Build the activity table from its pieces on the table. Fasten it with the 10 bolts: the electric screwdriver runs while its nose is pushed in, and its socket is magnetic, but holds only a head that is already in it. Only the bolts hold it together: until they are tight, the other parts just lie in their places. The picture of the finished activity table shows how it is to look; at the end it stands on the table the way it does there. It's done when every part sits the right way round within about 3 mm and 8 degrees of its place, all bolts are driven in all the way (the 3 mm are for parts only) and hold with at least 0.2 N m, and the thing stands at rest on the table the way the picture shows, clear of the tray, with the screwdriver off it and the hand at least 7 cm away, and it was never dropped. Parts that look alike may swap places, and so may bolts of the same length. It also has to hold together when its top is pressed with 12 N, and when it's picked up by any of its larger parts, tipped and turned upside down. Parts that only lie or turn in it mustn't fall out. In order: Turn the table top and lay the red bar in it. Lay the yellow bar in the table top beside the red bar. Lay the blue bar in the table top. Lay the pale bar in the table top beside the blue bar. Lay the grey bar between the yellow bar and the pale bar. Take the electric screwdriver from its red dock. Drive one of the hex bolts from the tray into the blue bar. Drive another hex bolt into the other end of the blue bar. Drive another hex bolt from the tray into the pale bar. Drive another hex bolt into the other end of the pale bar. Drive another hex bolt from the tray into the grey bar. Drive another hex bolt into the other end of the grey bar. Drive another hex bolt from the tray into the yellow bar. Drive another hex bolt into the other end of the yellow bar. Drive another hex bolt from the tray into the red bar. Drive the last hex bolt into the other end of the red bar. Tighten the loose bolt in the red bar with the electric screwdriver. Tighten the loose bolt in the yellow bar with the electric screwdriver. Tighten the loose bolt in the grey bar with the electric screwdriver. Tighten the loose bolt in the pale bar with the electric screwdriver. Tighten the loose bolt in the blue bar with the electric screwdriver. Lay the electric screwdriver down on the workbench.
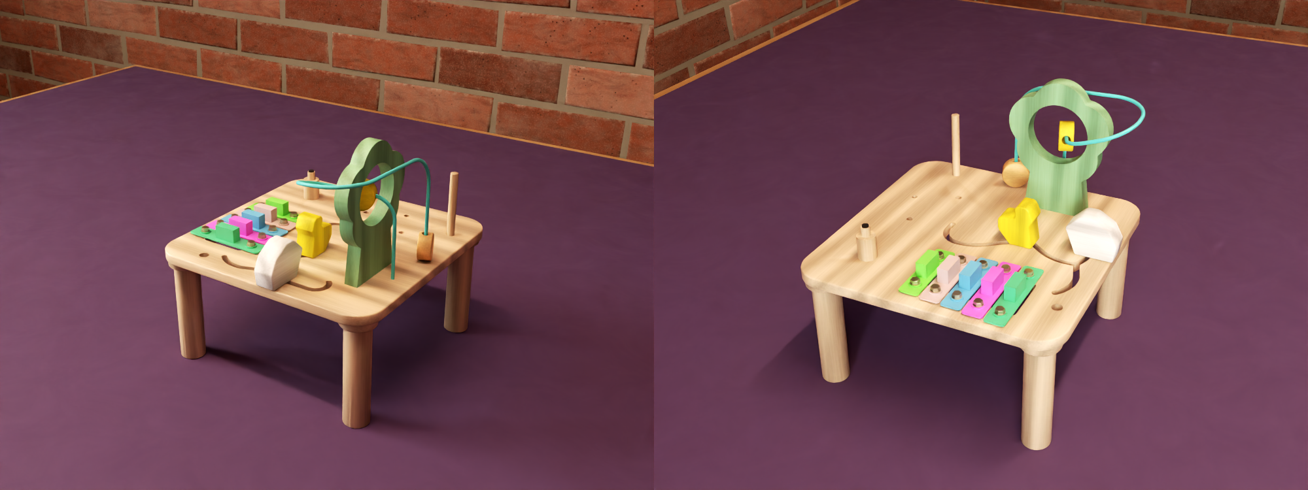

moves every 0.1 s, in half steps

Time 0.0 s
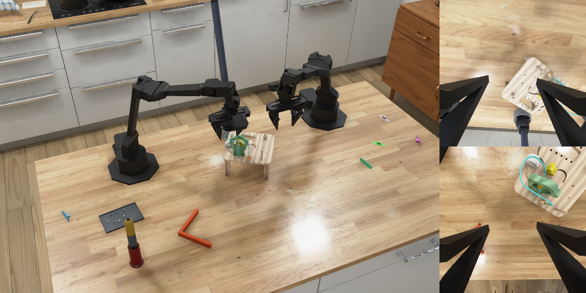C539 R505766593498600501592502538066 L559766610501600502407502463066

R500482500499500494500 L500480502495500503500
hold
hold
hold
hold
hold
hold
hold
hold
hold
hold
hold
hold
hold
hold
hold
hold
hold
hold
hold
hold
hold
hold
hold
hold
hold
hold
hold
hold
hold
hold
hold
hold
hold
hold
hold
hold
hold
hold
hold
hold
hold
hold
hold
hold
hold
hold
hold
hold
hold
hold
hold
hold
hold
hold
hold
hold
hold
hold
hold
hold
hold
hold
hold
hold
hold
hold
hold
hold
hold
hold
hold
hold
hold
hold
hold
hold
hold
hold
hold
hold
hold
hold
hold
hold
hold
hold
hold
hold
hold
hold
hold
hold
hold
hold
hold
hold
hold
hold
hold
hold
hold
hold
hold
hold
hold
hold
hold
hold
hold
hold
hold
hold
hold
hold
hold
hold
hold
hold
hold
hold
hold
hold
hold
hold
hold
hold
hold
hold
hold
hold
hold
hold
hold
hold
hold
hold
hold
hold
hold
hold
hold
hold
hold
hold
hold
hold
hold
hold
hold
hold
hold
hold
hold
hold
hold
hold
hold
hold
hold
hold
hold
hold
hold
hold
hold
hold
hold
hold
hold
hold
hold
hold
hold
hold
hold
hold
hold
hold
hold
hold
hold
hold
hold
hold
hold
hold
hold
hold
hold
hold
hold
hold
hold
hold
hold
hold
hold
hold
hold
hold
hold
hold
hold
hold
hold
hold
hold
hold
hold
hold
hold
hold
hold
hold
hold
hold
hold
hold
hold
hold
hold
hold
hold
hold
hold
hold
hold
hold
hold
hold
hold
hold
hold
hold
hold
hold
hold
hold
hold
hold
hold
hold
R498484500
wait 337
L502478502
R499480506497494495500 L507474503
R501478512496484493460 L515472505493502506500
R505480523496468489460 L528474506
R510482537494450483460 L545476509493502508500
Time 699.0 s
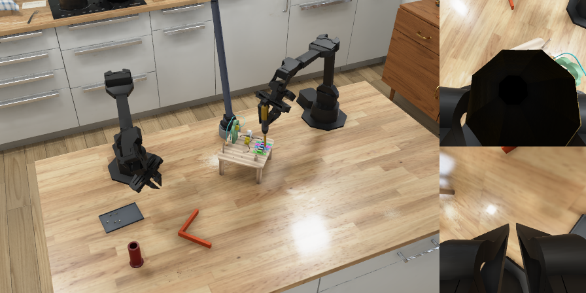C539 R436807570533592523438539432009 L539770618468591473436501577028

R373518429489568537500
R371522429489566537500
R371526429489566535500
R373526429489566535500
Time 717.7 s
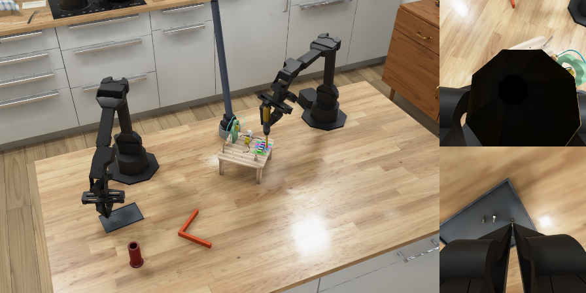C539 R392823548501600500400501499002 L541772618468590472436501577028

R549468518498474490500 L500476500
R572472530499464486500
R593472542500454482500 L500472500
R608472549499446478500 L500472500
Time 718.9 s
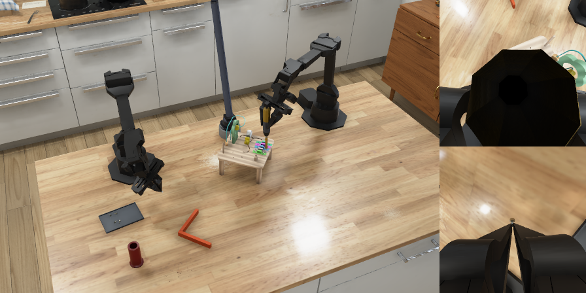C539 R441812573532592522449536422002 L541772618467590472436501576028

R633466558498434460500
R634466555498434460500
R634462555499434457500
R637462557499434455500
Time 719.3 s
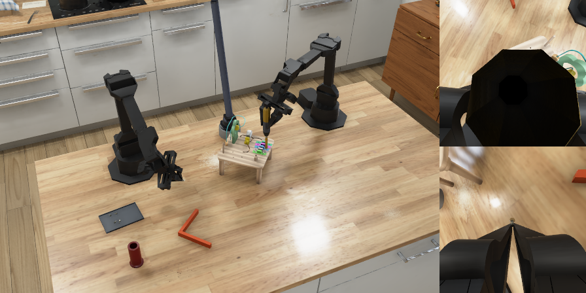C539 R461808583540584536490543410002 L541772618467590472436501576028

R635462559498434453500
R636462561500436453500
R634462564500436451500
R634460564502438451500
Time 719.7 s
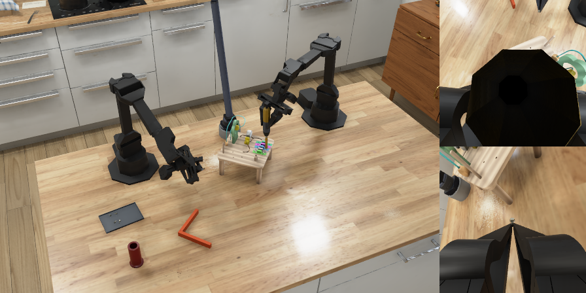C539 R480804593544574552533540415002 L541772618467590472436501576028

R632460564503438448500
R632460564503440446500
R632462564505440444500
R632462562506442443500
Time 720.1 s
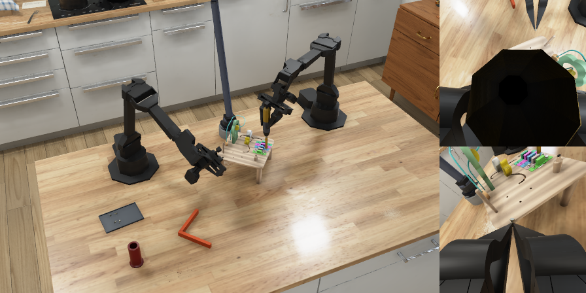C539 R500800604542560568569528433002 L541772618467590472436501576028

R628460563507446445500
R619460559507450447500
R603460554508456451500
R585464545507464458500
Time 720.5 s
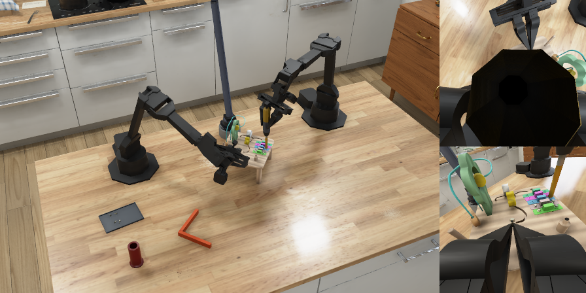C539 R517797613535547581589510455002 L541772618467590472436501576028

R564468532508474468500
R545474521505484476500
R525486513
R514496509500496492500
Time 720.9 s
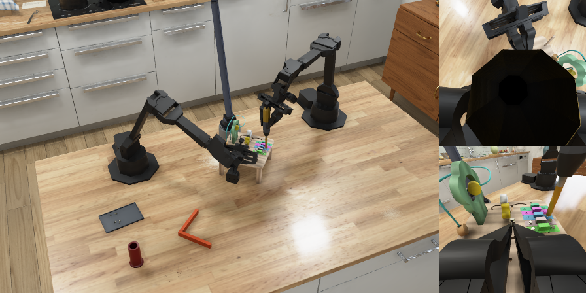C539 R522796616532541585593503464002 L541772618467590472436501576028

R508502511
R508504511
R508506511
R508506511
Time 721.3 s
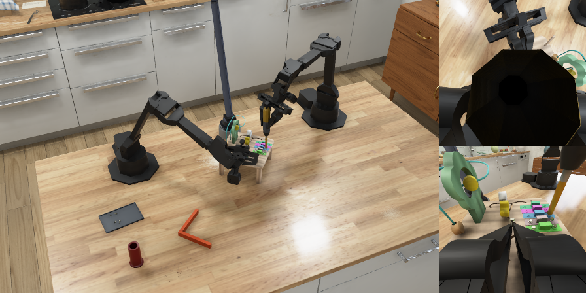C539 R523799617532541585593502464002 L541772618467590472436501576028

R506502509
R504498507
hold
hold
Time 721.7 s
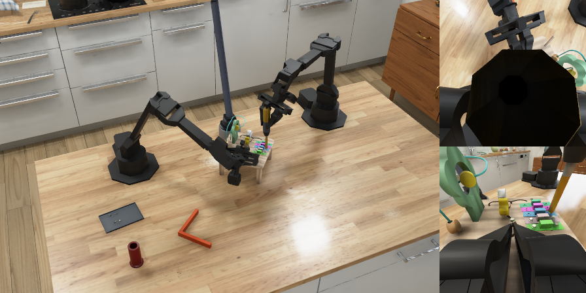C539 R523800617532541585593502464002 L541772618467590472436501576028

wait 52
L498474498
hold
L498472498
L500470500
hold
L500468502
hold
hold
hold
L496470499
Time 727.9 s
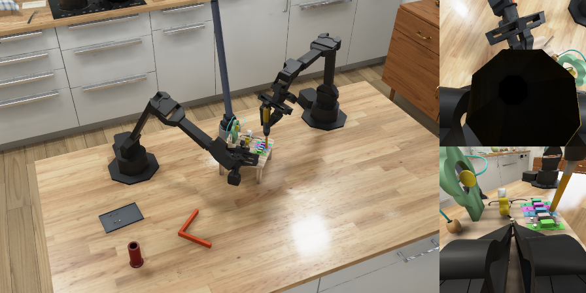C539 R523800618532541585593502464002 L541772618467590472436501576028

L493474497
L491476496
hold
hold
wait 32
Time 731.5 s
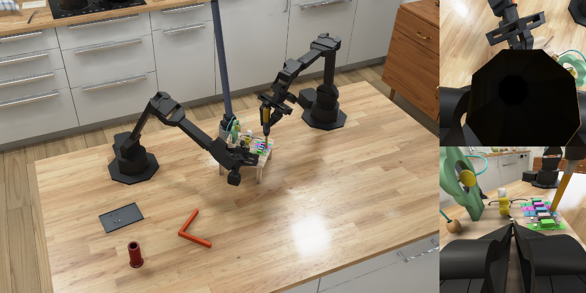C539 R523800618532541585593502464002 L541772618467590471436501577028

hold
hold
hold
hold
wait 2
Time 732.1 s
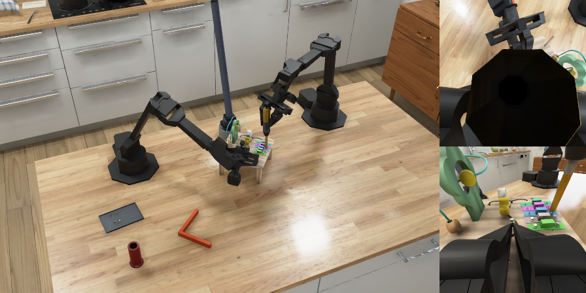C539 R523800618532541585593502464002 L541772618467590471436501577028

hold
hold
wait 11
L491476498
L491474496
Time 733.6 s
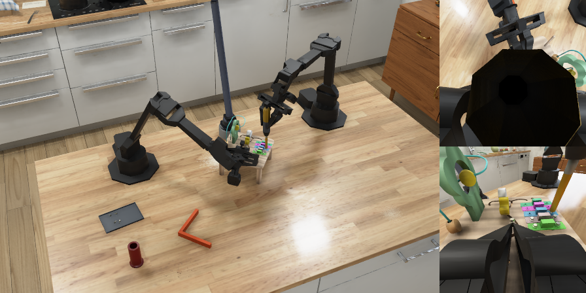C539 R523800618532541585593502464002 L541772618467590471436501577028

L491470496
L491466494
L492464493
L495464495
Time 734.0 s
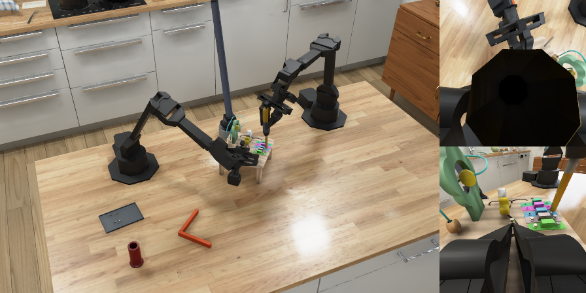C539 R523800618532541585593502464002 L541772617468590472436501577028

L495464497
L498466500
L499466504
L499466506
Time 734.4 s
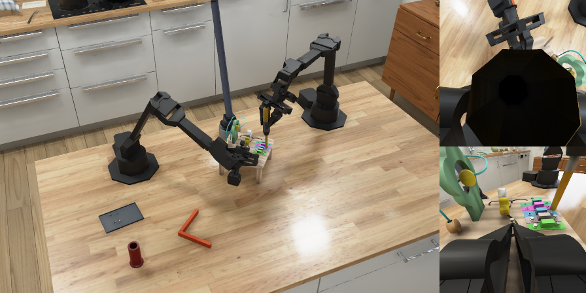C539 R523800618532541585593502464002 L541772617468590472436501577028

L499468506
L499470504
L497470505
hold
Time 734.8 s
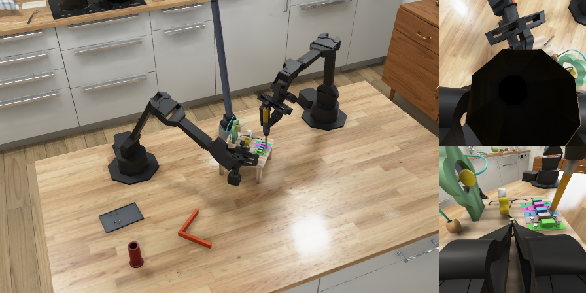C539 R523800618532541585593502464002 L541772618468591472436501577028

hold
hold
hold
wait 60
R505488497 L499470504
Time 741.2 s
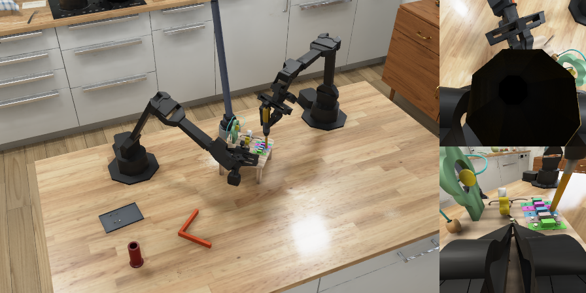C539 R523801618532541585593503464002 L541772618468590472436501577028

R507490492 L501472504
R509492492 L501476506
R507492492 L504482507
R505496493 L504490509
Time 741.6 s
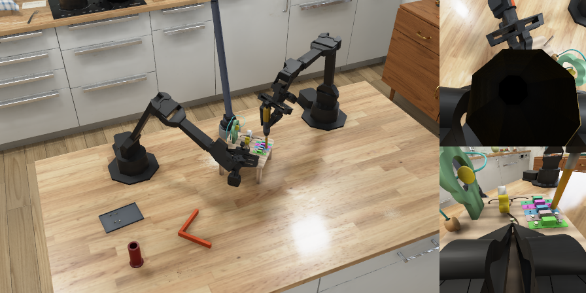C539 R523802618531541586593503465002 L541772618467590471436501576028

R501502494 L506498509
R499506494 L508502509
R497508495 L509506506
R497506495 L509510506
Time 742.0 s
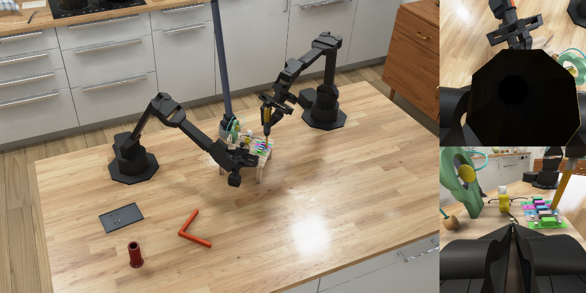C539 R523802618532540586594501465002 L542773619465589469435501576028

R497504496 L509512506
hold
hold
hold
